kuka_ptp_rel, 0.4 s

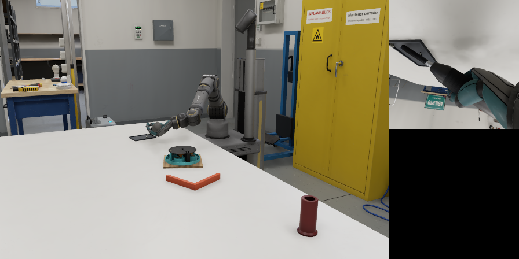R joints -51 40 -2 81 -87 62 -29, 563 275 83, 76 -58 29, 52 29 -80, 0, tips 14 38 101, 17 43 102, 4 33 100. Torso joints 311. Base. Camera 992 1836 448, -38 -89 -23, -92 39 -1

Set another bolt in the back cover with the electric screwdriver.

PTP_REL {A1 0.48, A2 -0.89, A3 -0.30, A4 2.09, A5 -0.45, A6 -0.90, A7 0.85}
